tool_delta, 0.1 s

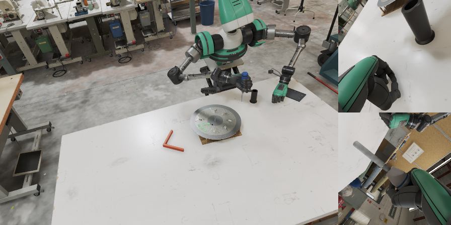R 358 820 1064, 42 8 -90, 89 13 43, 0, tips 35 64 103, 20 37 69, 5 36 69, -9 32 64, -21 30 62. L 584 1069 1227, 0 100 1, 61 0 79, 0, tips 18 -39 106, 19 -52 107, 7 -44 68, -10 -41 60, -22 -40 55. Base. Camera 1064, -8 66 75, 99 13 0

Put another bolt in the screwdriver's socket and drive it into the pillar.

R501501501500501500500t499502499i501507488m501507488r498510490l501509486 L500501499500499500500t501497499i500504498m500500501r500500500l500500501
